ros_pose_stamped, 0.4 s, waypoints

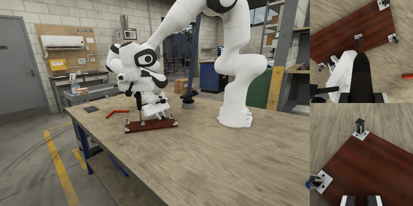R 322 26 791, 0 70 -72, 100 0 0, 14. L 460 -14 962, -22 -13 -97, 50 -86 0, 28. Camera 923 667 1168, -62 -72 -30, -74 67 -7
right_pose: {position: {x: 0.3224, y: 0.0263, z: 0.7908}, orientation: {x: -0.654, y: -0.655, z: -0.267, w: 0.266}}
right_gripper: {position: 0.0141}
left_pose: {position: {x: 0.4602, y: -0.0145, z: 0.9617}, orientation: {x: 0.957, y: 0.259, z: -0.126, w: 0.035}}
left_gripper: {position: 0.0283}

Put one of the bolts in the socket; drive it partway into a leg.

right_pose: {position: {x: 0.3223, y: 0.0255, z: 0.7869}, orientation: {x: -0.656, y: -0.655, z: -0.265, w: 0.266}}
right_gripper: {position: 0.0140}
left_pose: {position: {x: 0.4557, y: -0.0168, z: 0.9607}, orientation: {x: 0.958, y: 0.259, z: -0.120, w: 0.033}}
left_gripper: {position: 0.0000}
